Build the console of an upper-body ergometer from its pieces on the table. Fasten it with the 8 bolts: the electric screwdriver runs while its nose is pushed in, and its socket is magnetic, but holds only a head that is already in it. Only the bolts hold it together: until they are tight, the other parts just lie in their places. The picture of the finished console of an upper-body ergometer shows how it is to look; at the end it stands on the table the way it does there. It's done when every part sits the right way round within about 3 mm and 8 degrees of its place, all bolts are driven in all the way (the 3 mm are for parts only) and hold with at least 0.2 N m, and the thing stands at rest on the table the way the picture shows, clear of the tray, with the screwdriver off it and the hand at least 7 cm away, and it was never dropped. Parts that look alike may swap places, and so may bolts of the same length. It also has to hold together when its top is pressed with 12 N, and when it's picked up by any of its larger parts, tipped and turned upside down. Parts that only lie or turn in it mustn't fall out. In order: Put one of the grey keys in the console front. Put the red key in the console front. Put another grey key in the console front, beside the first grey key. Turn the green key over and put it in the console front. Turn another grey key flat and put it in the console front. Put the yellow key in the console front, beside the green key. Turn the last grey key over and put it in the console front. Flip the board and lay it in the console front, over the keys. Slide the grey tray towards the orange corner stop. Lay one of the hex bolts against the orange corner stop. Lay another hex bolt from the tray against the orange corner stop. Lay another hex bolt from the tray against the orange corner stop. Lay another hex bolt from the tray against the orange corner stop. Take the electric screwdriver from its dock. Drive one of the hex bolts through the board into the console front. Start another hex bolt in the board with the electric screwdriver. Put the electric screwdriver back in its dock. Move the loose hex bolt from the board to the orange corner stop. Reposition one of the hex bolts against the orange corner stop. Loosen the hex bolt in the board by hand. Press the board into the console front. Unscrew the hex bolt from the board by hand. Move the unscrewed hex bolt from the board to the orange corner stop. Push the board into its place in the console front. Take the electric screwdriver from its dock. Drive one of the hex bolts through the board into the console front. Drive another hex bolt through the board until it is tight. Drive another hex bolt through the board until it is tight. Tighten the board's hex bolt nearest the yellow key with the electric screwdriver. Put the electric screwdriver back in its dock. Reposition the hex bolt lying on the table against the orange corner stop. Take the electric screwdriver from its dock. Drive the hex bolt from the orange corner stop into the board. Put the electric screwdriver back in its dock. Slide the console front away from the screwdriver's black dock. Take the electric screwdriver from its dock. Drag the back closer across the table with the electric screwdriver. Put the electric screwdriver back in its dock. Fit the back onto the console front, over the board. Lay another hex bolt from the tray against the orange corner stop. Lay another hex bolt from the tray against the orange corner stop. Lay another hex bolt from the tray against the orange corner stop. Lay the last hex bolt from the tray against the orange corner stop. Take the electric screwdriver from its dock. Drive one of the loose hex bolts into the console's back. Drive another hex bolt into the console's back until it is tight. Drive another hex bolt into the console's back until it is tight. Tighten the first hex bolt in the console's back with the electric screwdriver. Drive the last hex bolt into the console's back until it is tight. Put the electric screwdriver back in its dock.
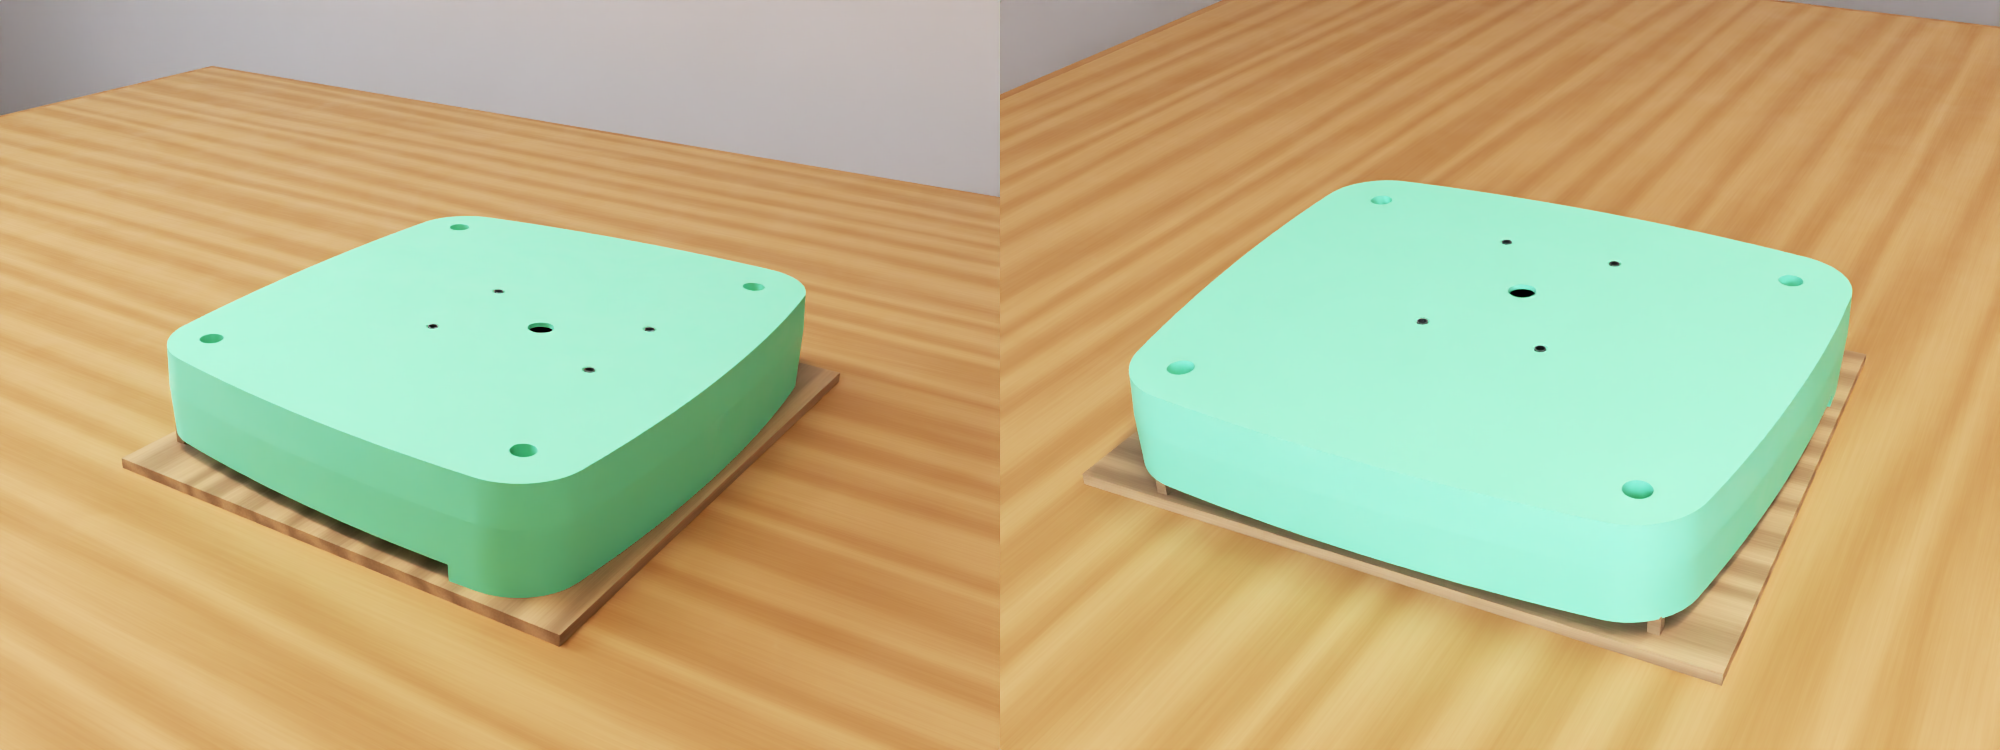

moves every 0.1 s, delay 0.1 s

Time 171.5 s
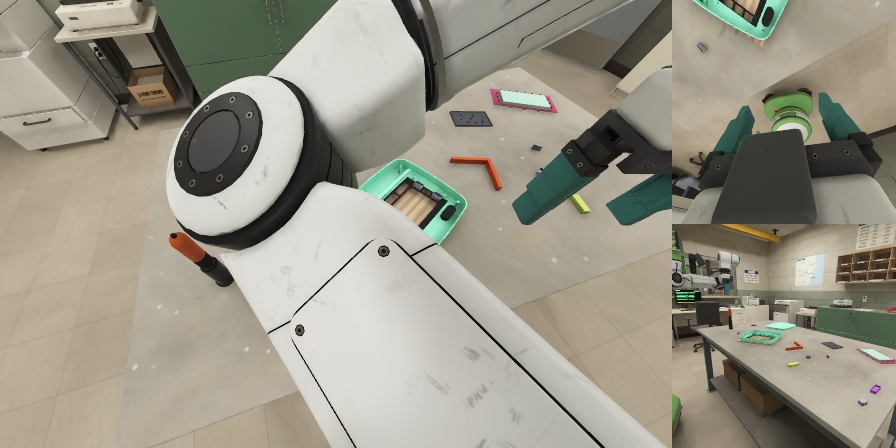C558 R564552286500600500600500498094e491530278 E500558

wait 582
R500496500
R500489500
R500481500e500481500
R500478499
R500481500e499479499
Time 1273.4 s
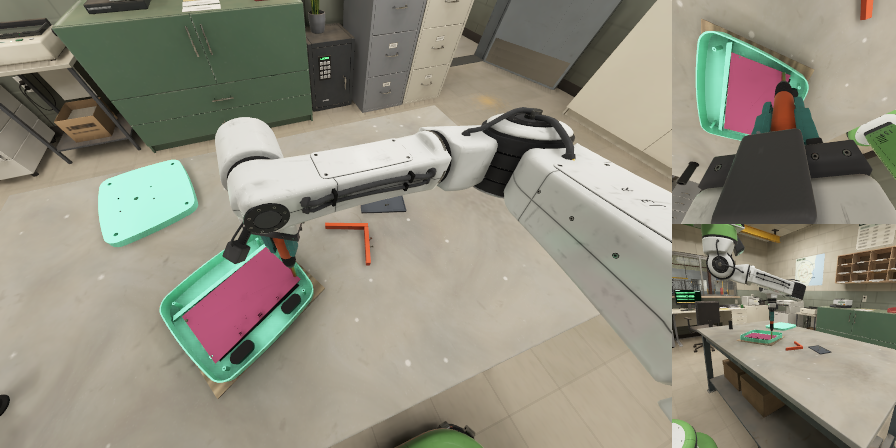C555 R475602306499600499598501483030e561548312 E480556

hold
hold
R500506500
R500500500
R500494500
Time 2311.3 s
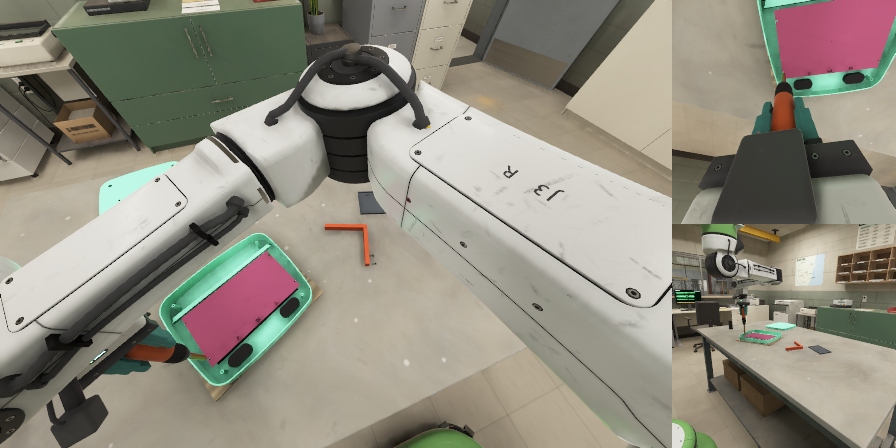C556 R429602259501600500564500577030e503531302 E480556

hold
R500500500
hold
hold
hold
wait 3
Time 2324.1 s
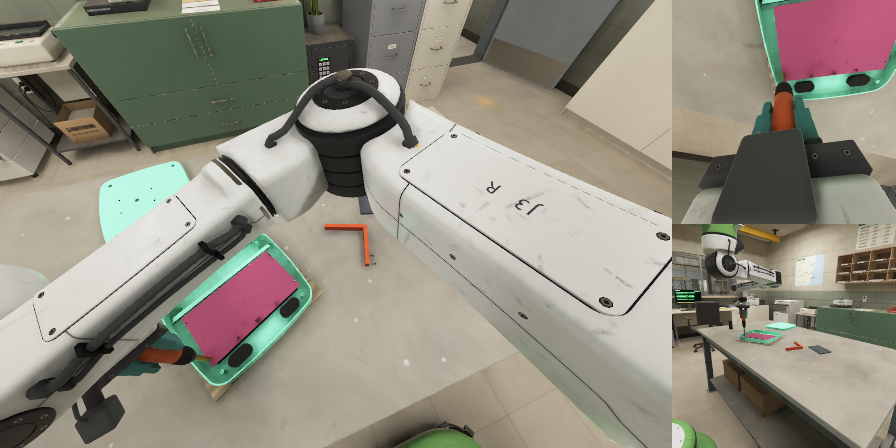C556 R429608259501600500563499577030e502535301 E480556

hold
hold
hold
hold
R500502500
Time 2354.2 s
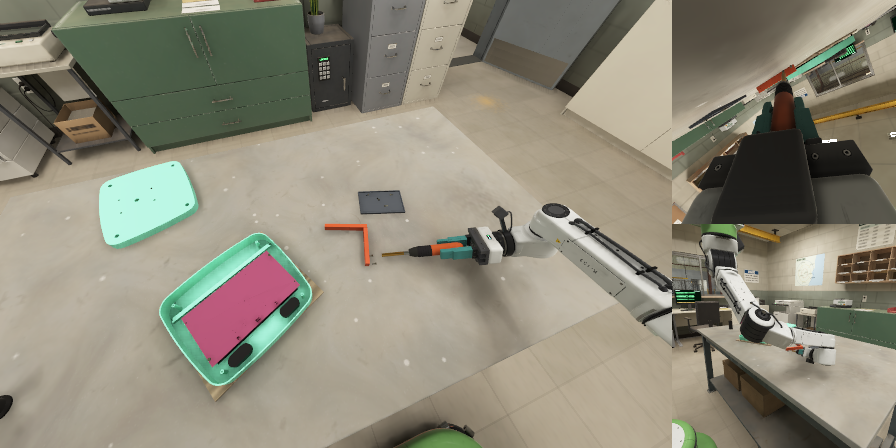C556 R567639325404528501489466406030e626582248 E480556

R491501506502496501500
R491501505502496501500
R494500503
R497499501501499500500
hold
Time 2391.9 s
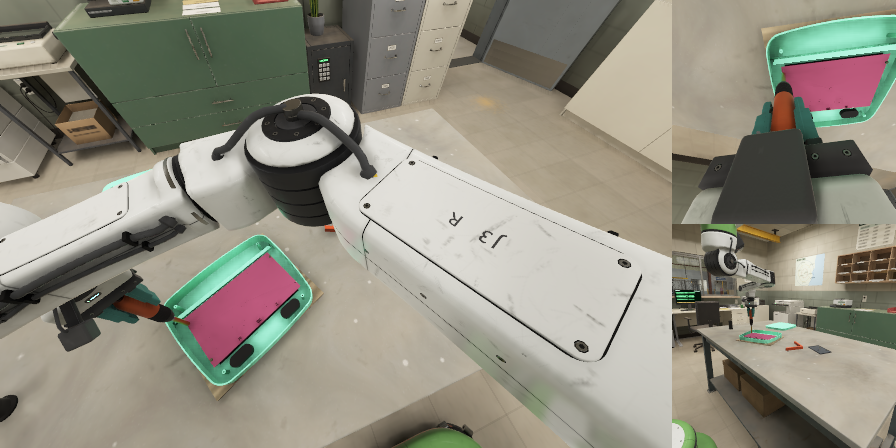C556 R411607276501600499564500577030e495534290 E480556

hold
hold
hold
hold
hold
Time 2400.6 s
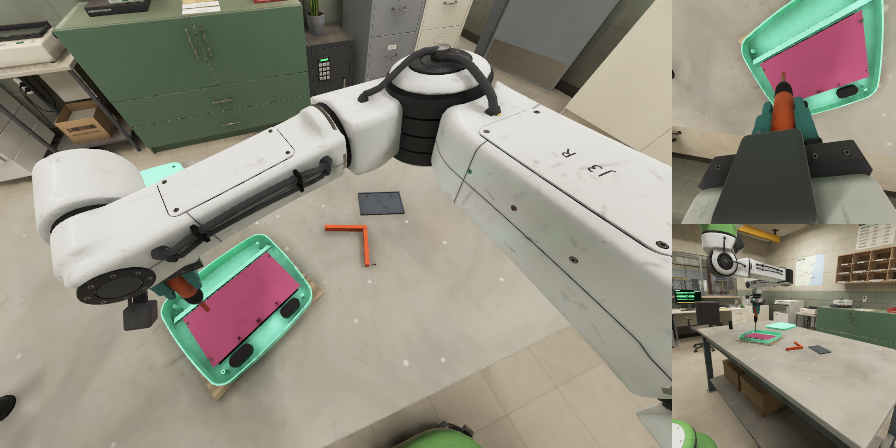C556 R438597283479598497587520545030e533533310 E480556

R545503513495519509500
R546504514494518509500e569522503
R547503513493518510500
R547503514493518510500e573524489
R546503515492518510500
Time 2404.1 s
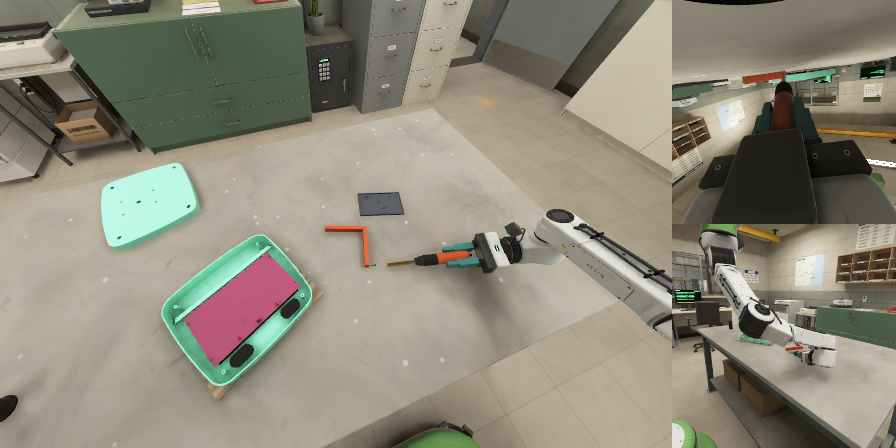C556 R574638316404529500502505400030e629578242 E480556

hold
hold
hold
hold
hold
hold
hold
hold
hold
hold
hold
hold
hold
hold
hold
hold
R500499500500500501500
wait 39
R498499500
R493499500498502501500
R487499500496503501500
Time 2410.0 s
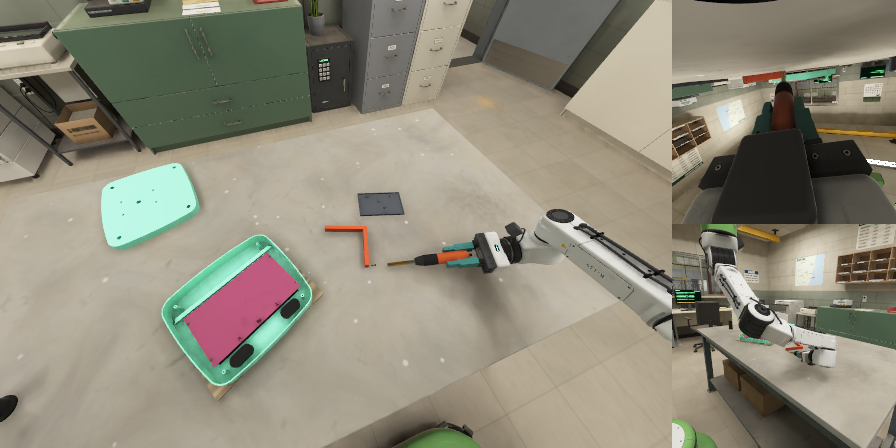C556 R574638316404528500502505400030e629578242 E480556

R485499499495503501500
R486500499496502501500
R492500499497501501500
R497499500
hold
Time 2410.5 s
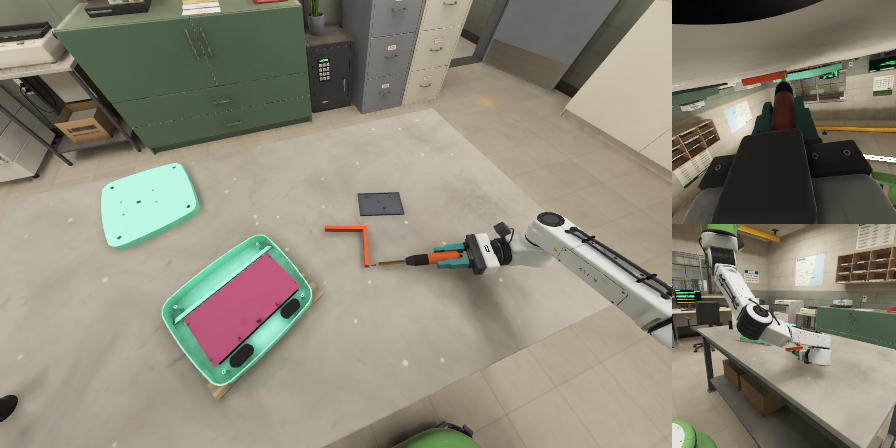C556 R568639315404528502498499400030e628579241 E480556

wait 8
R500500500
R500501499
R500502499
hold
R500501500
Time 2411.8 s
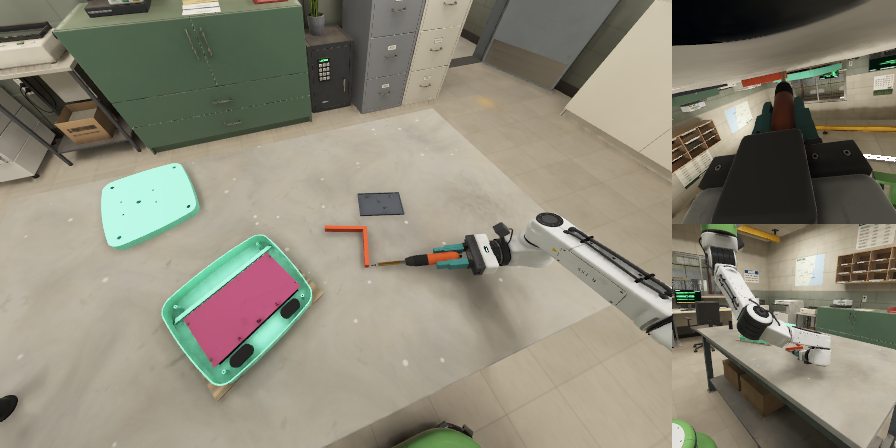C556 R568639315404528502498498400030e628579241 E480556

R500499500
hold
hold
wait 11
R499500500
R499501500
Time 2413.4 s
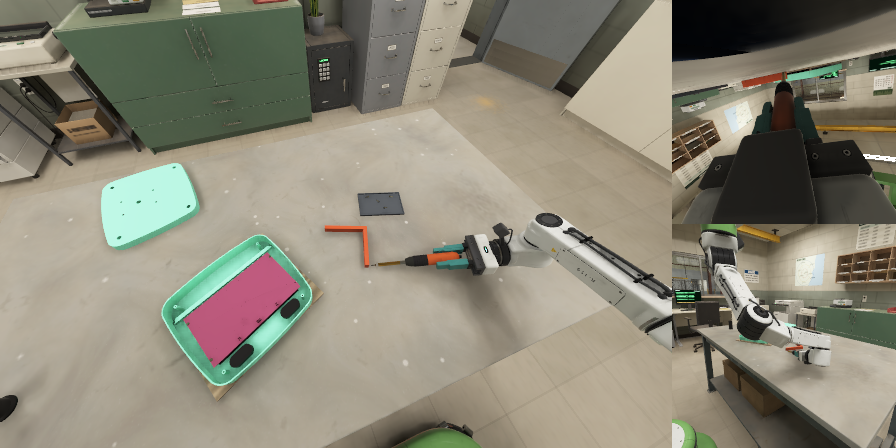C556 R568639315404528502498498400030e628579241 E480556

R498501500
R498500500
R497499500
hold
R499500499
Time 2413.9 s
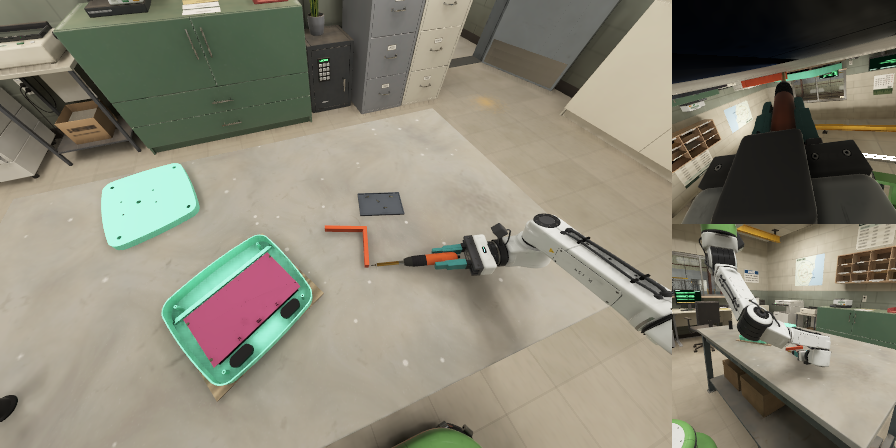C556 R567640315404527502498498400030e627580241 E480556

hold
hold
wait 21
R500499499
hold
R500500499
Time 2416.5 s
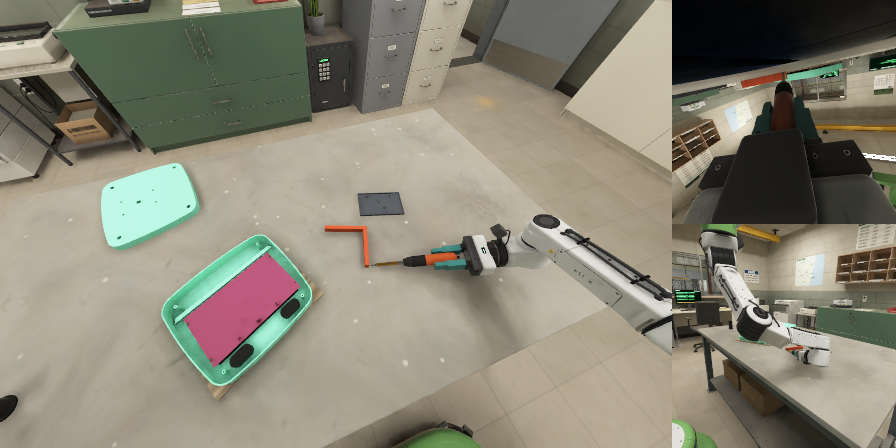C556 R567640315404527502498498400030e627580240 E480556

R500500499
hold
hold
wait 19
R497499500
R494499500
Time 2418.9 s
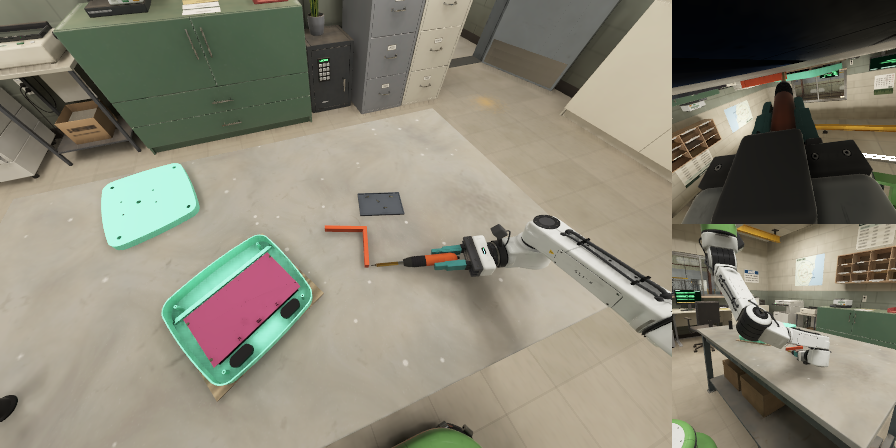C556 R566640315404527502498498400030e627580240 E480556

R492499500
R492499500
R494499500
hold
hold
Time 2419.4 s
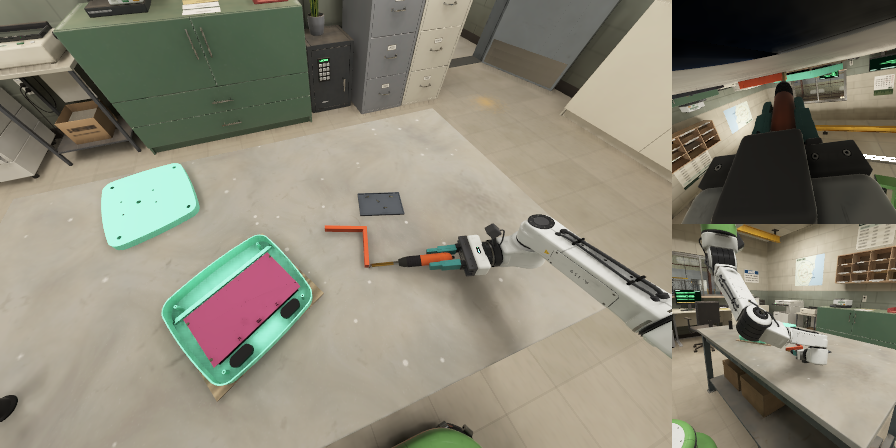C556 R563640315404527502498498400030e627580240 E480556

R500500500
hold
hold
R500499500
R504498500
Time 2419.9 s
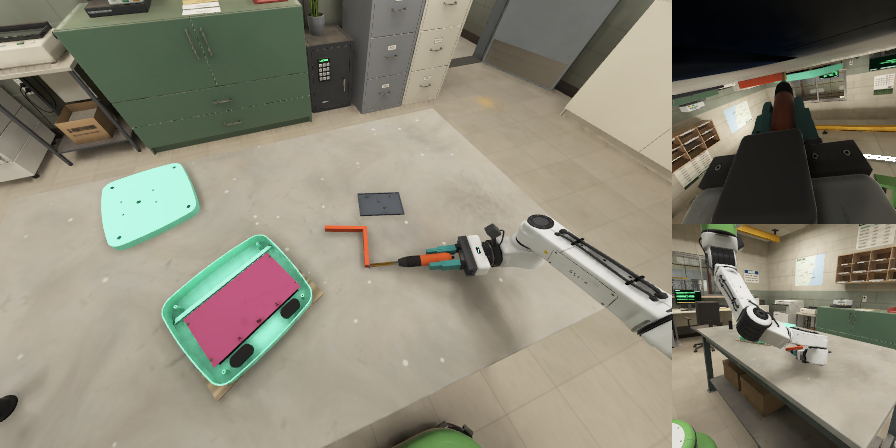C556 R563640315404527502498498400030e627580240 E480556

R508497500
R513495501
R516495502
R516495502
R513496501
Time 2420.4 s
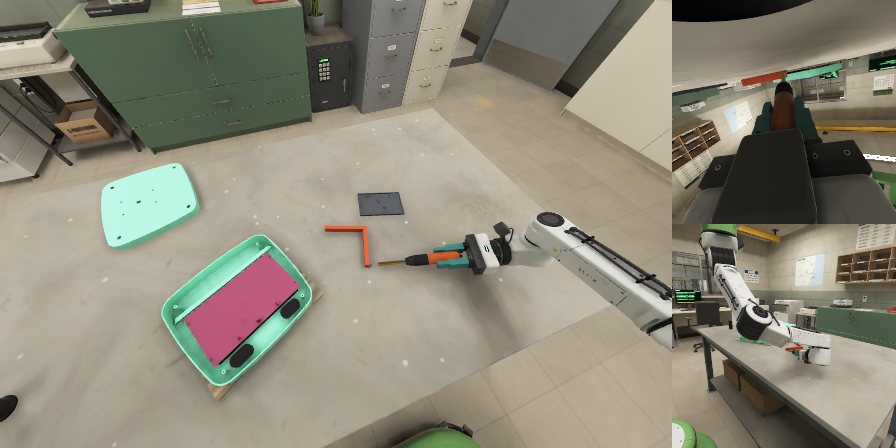C556 R570638316404528502498498400030e628579240 E480556

R507497500
hold
hold
hold
hold
R500499500
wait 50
R497499502504497501500
R493500505509493501500
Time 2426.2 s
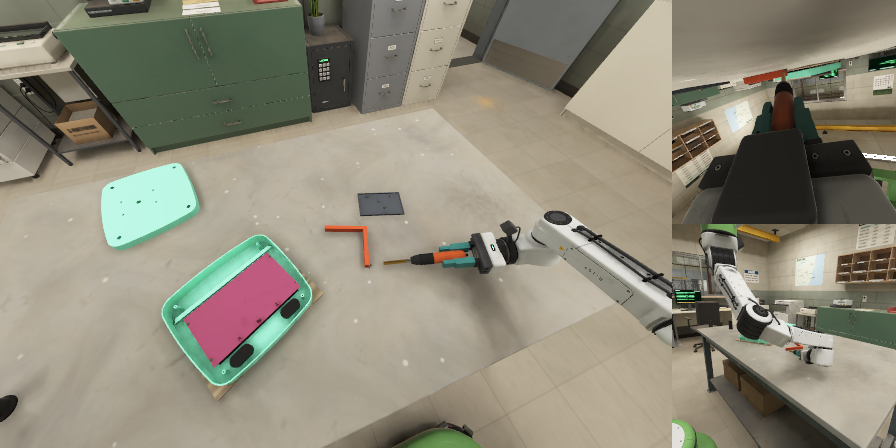C556 R571638316404528501498499400030e628579241 E480556

R489500507514490501500
R488500507516489501500
R488500506515490501500e492502517
R489501506513491501500
R494500504509494501500
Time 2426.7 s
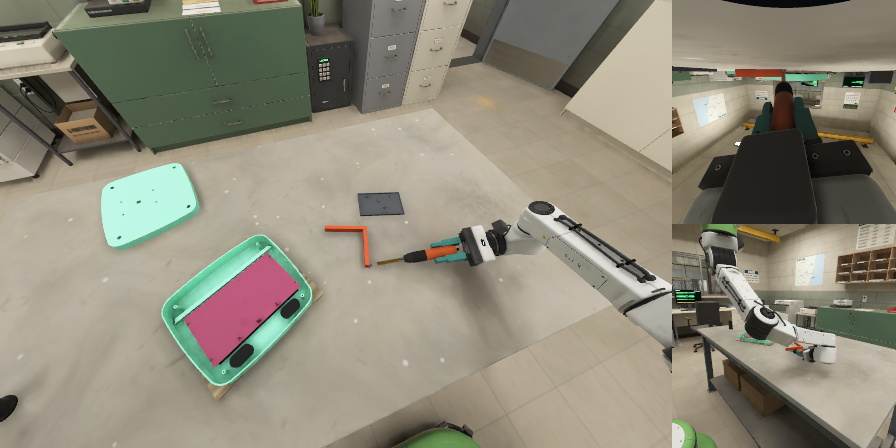C556 R566638319404528491515523404030e624580250 E480556

R497500502
hold
hold
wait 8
R500500500
R500502500
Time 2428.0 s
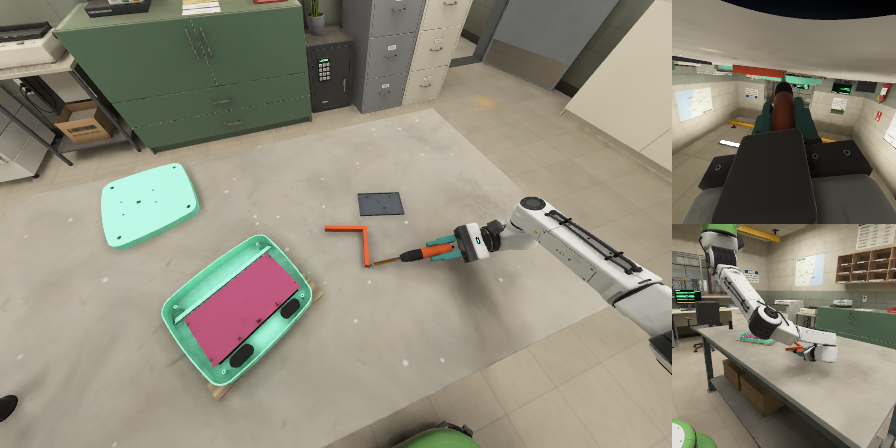C556 R565639320405528489519528406030e623581251 E480556

hold
R499501500
R500501500
R500502499
R500503499
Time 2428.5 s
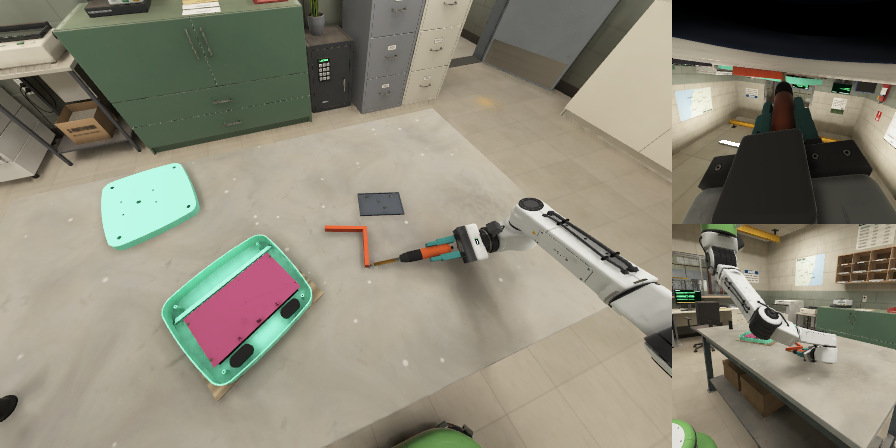C556 R565640320404527489519529406030e622581252 E480556

R500499500500500500500
hold
hold
hold
hold
hold
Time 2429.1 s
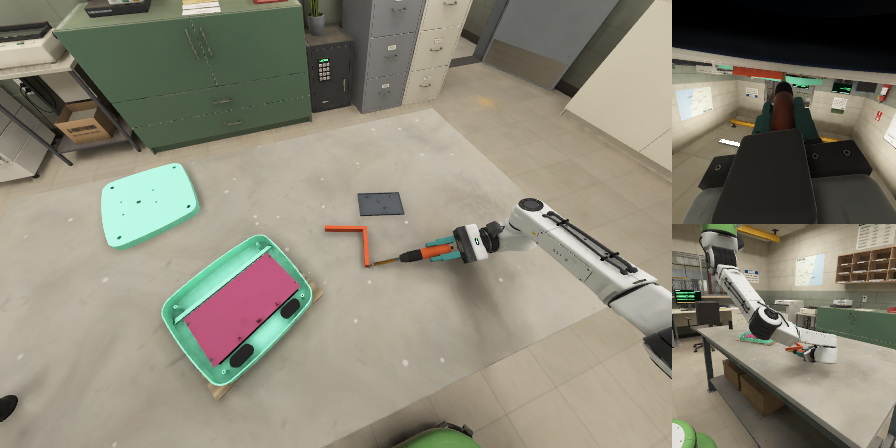C556 R565640320404527490518529406030e622582251 E480556

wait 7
R500499499500499499500
R499500499
R498501499
R498501499
R497501499
R497501499
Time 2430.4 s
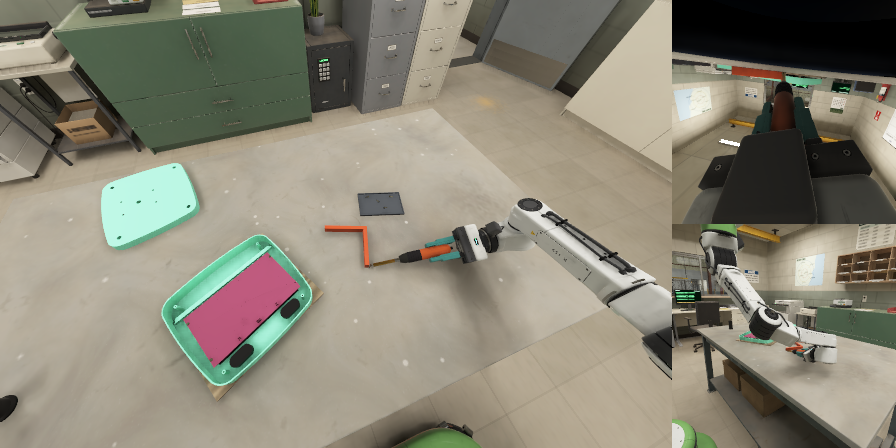C556 R564640320404527489519529406030e622582252 E480556

R497501499
R498500500
hold
hold
hold
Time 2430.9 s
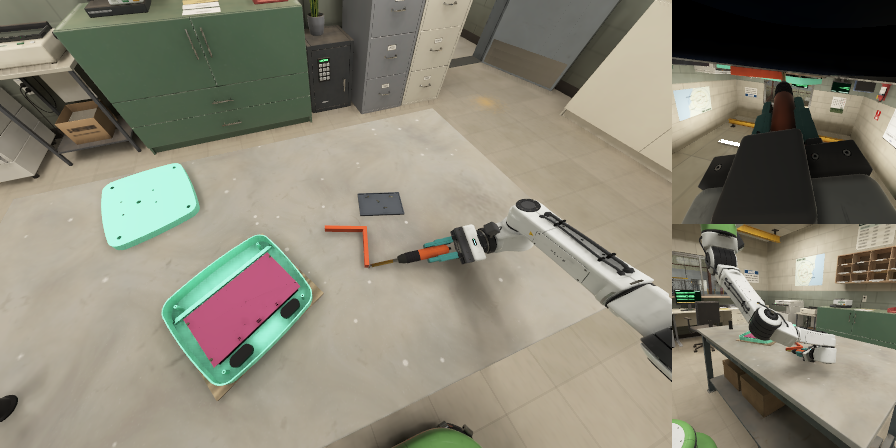C556 R563640320404527489519529406030e622582251 E480556

hold
hold
hold
hold
hold
hold
hold
hold
R500500502
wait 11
R501500501
R501501502
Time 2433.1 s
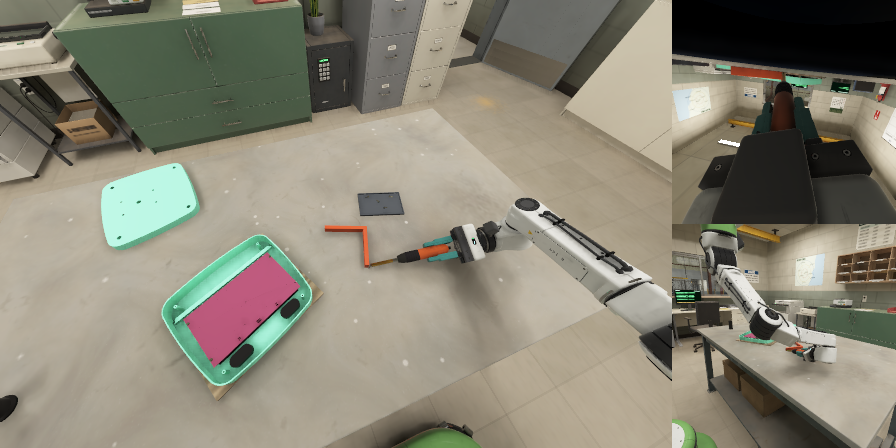C556 R563640320404527488519528406030e621582252 E480556

hold
hold
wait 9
R499500500
R498500500
R497500500
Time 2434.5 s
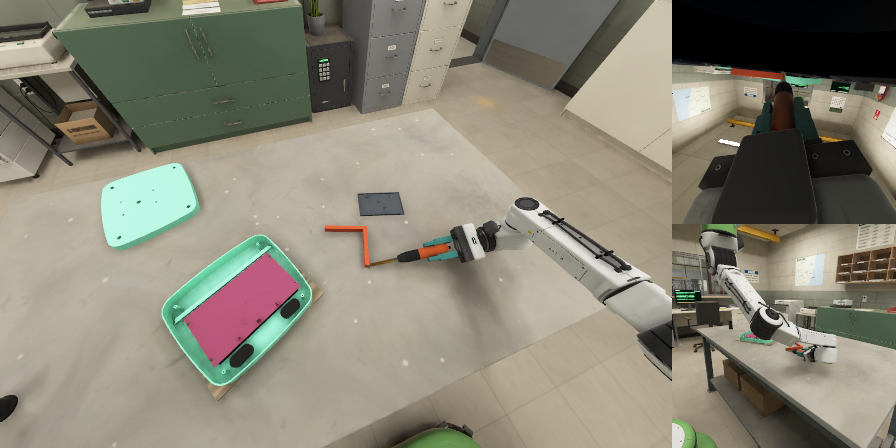C556 R563640320404527488519528406030e621582253 E480556

R497501500
hold
hold
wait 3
R500500500
R504499500
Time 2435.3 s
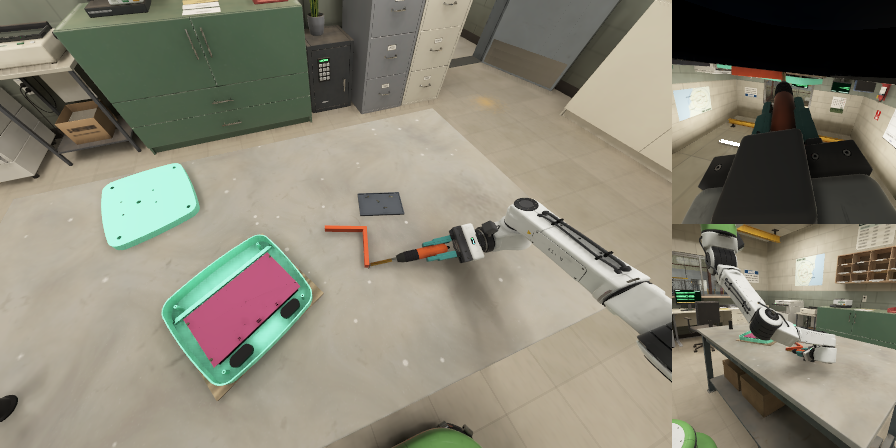C556 R562640320404527489519529406030e621582252 E480556

R509497501
R516496501
R519495501
R518494501
R514495501
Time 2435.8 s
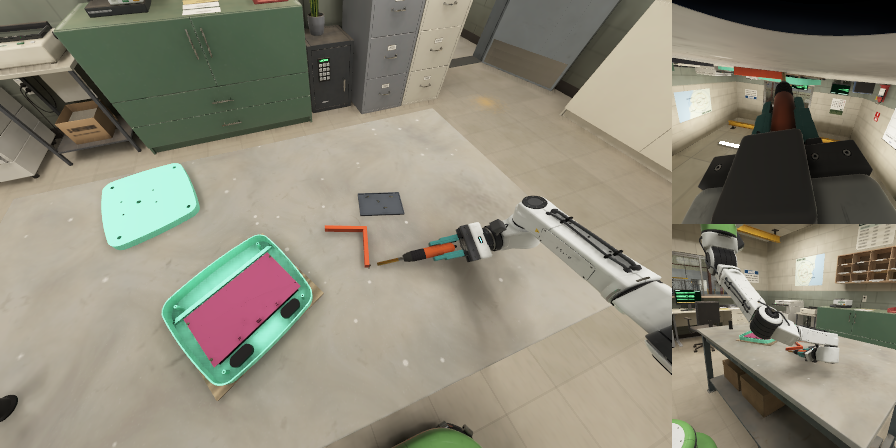C556 R569639321405529489520528406030e623580252 E480556

hold
R502498500
R500499500500500501500
R500499500
hold
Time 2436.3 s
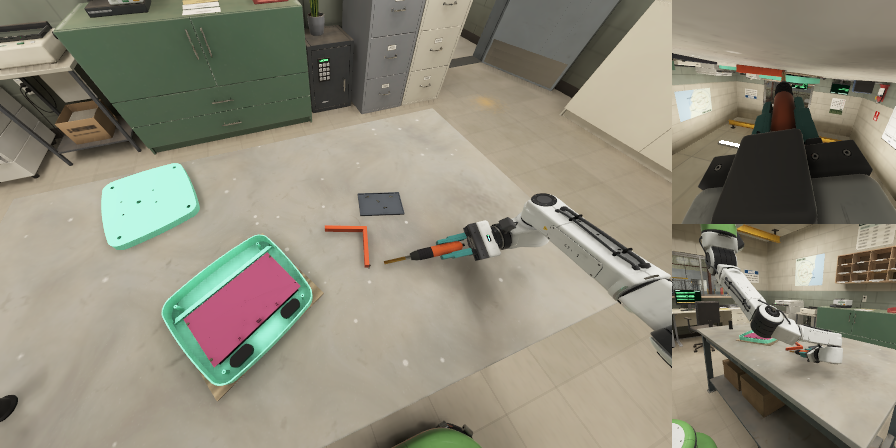C556 R572638321405528489519528406030e623580252 E480556

hold
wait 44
R500499499499501501500
R498499497495503500500
R495499495489506500500e505498492
R492499493484508500500
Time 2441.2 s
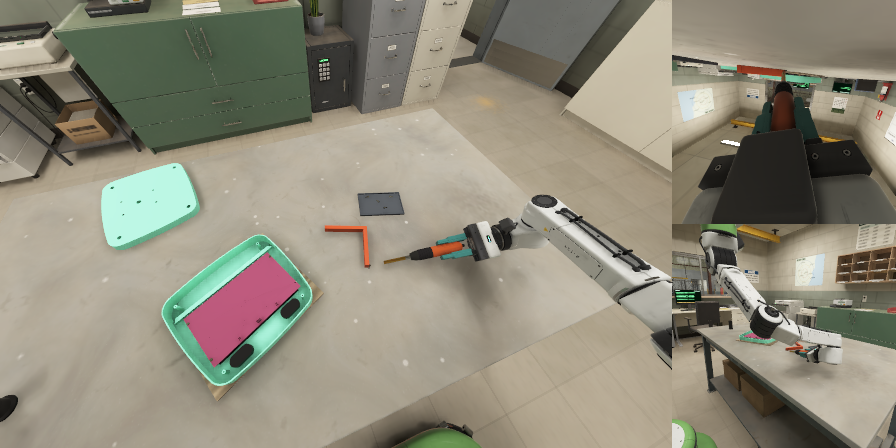C556 R571638320404528490517524404030e624580250 E480556

R492500492480511500500
R491500491479512500500
R491499491479512500500
R491499492479511500500e510493486
R492500492480510500500
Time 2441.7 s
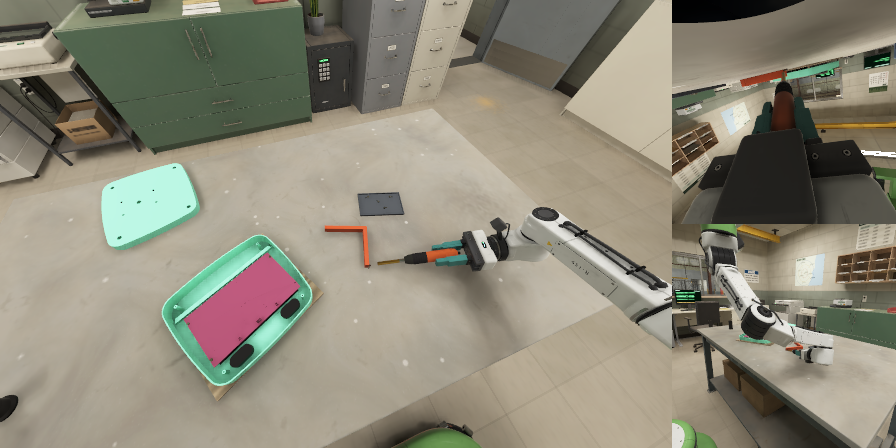C556 R567638317404527499499492400030e627579243 E480556

R494500494484508500500
R495499496489506500500
R497499498494503500500
hold
hold
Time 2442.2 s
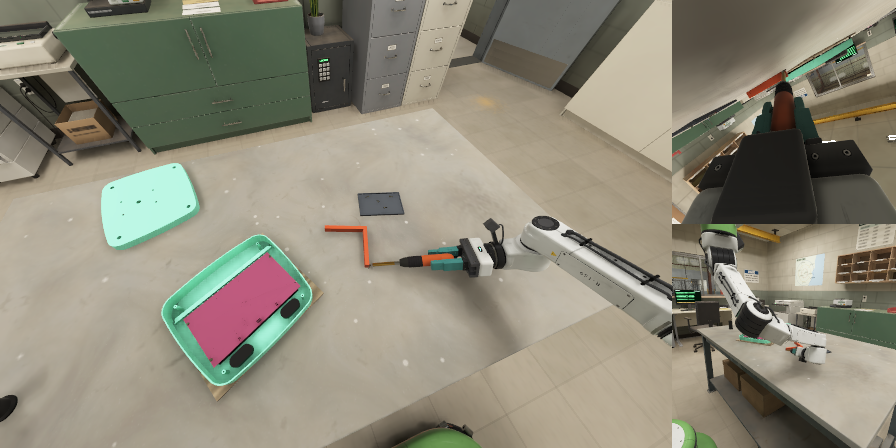C556 R563638314404528505486467406030e630576240 E480556

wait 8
R500500500
R500501500
R500502500
R500502500
R500502500
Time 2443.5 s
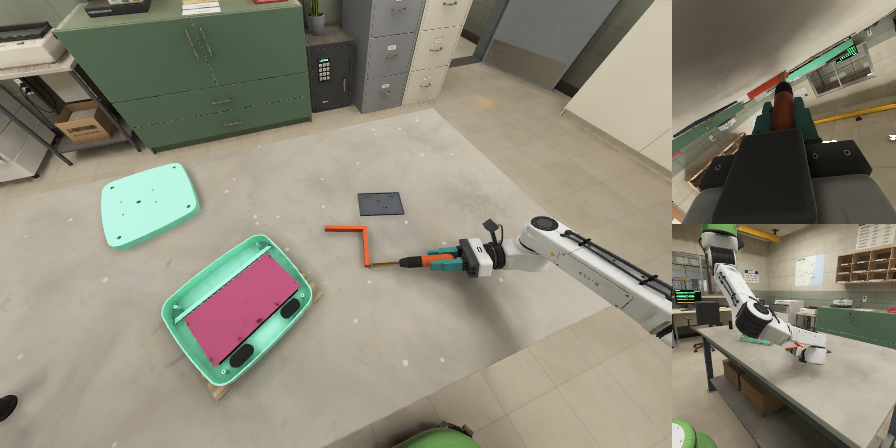C556 R564639314404528504486467407030e630577240 E480556

R500502500
R500499500
hold
hold
hold
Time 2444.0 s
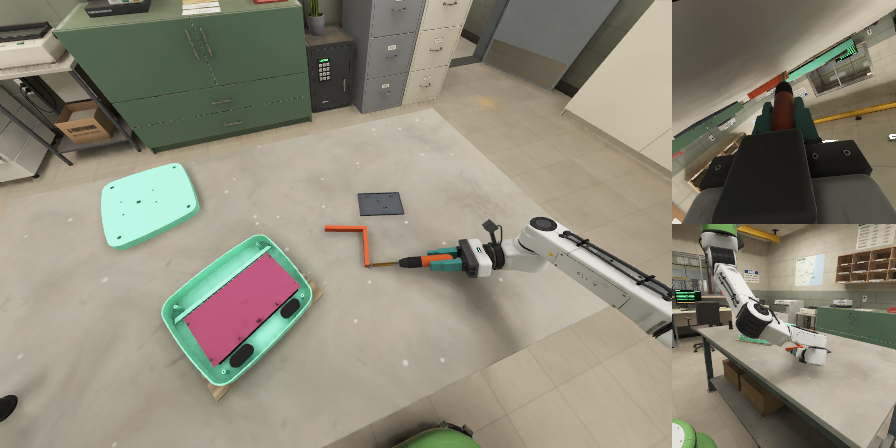C556 R564639314404528504486467406030e630577240 E480556

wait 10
R500500500
R499500500
hold
R498500500
R498500500
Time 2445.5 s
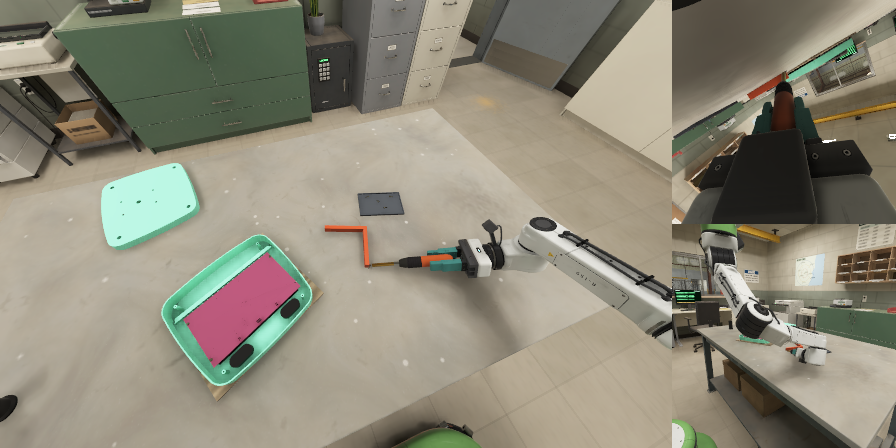C556 R563640314404527504486467407030e630577240 E480556

R498500500
hold
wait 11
R498500500
R497500500
R496500500
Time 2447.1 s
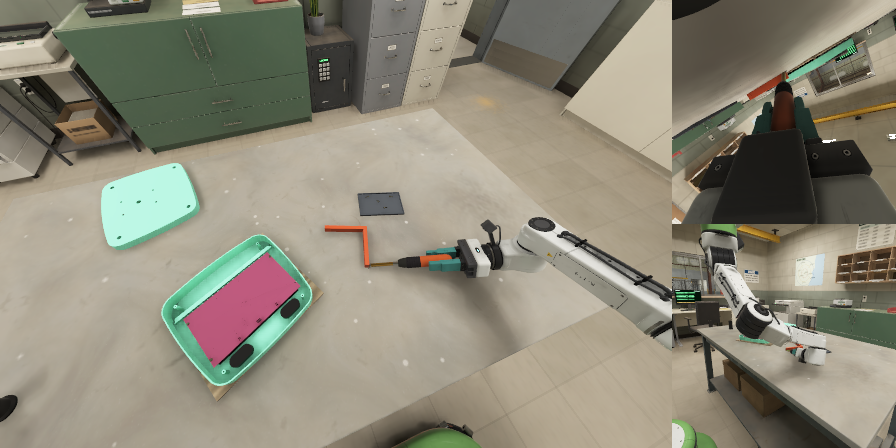C556 R562640314404527504486467406030e629578240 E480556

hold
R497500500
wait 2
R498500500
hold
R499500500
R502498499
R507497499
R514495499
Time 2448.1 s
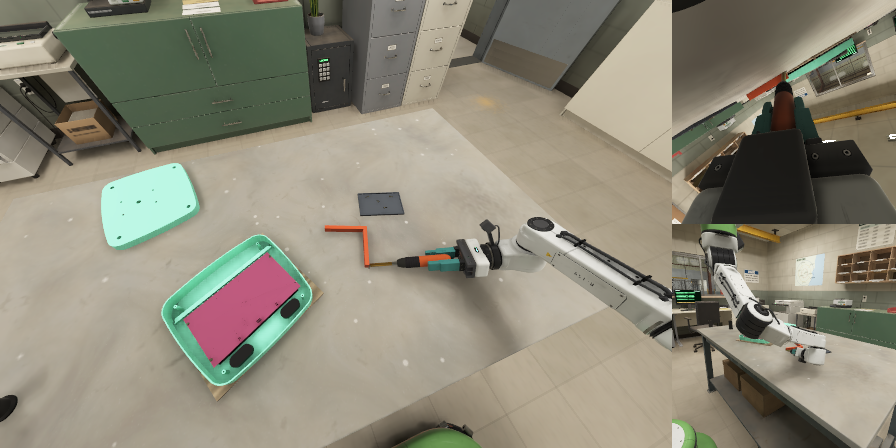C556 R562640314404528504486467406030e629577240 E480556

R519494500
R519495499
R516496499
R510497499
hold
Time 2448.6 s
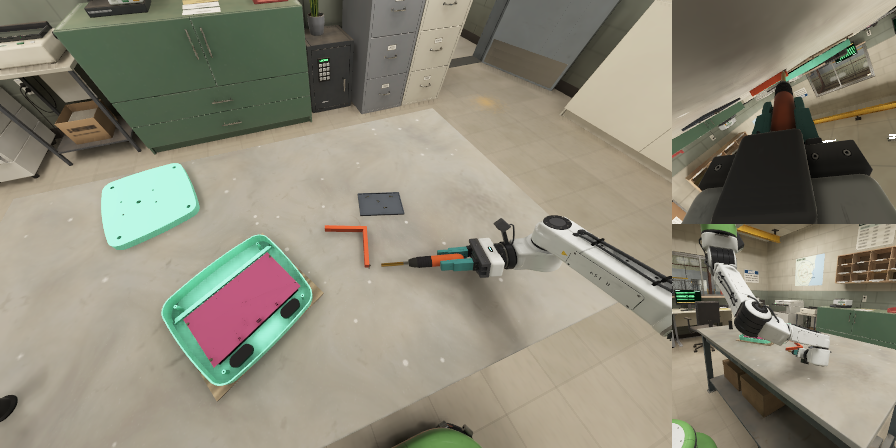C556 R571638314404528505486467407030e631575239 E480556

hold
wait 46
R499499500501500501500
R496500499506499500500
R491501499512498500500
R487501499516496500500
